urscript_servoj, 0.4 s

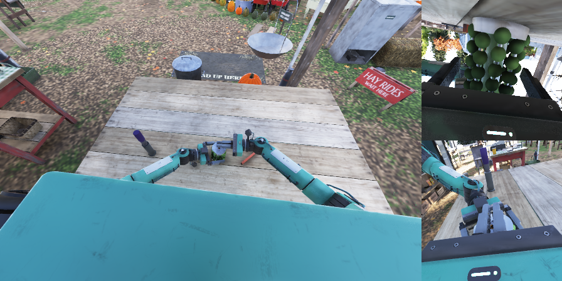R joints 23 29 -53 87 -54 47 -96, 499 11 152, -1 99 -12, 100 1 0, 6. L joints 12 28 -50 87 -54 27 -104, 497 4 71, 34 -92 -18, 94 35 0, 110. Torso joints 775. Base. Camera 123 8 791, 52 6 -85, 12 -99 0
servoj([0.4087, 0.5133, -0.9254, 1.5216, -0.9496, 0.8264, -1.6791]) # right
rq_move(241) # right
servoj([0.2102, 0.4940, -0.8768, 1.5169, -0.9358, 0.4700, -1.8203]) # left
rq_move(1) # left
set_torso([0.775])
set_base([0.000, 0.000, 0.0000])

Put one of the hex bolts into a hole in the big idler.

servoj([0.4017, 0.5094, -0.9245, 1.5155, -0.9495, 0.8281, -1.6891]) # right
rq_move(255) # right
rq_move(0) # left
set_base([0.000, 0.000, -0.0001])
